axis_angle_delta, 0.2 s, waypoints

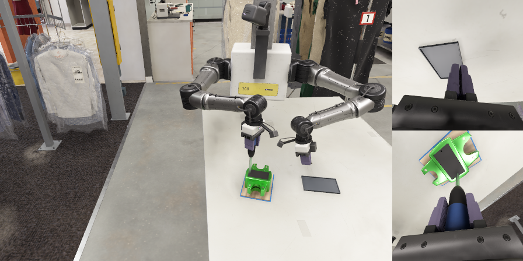R 573 -12 214, 0 0 -100, 87 -49 0, 31. L 479 230 86, 9 24 -97, -94 35 0, 2. Base. Camera 1610 -19 878, -84 -18 -50, -20 98 -3

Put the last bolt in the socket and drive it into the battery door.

right position: -0.1 0.0 -0.4; rotation: -0.92 0.40 0.00 0.2; gripper: 0.0
left position: -0.5 -0.3 0.3; rotation: 0.34 -0.07 0.94 17.6; gripper: 0.3
base: 0.0 0.0 0.0
